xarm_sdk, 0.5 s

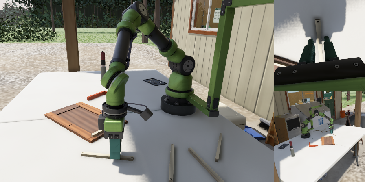R 339 309 26, 0 -1 -100, 23 97 -1, 26. Camera 393 787 382, -22 -92 -33, -97 22 2
arm.set_servo_cartesian([339.1, 308.8, 26.0, -179.6, 0.2, 166.4])
arm.set_gripper_position(233)

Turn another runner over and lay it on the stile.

arm.set_servo_cartesian([340.9, 308.1, 23.5, -179.7, 0.1, 160.4])
arm.set_gripper_position(161)
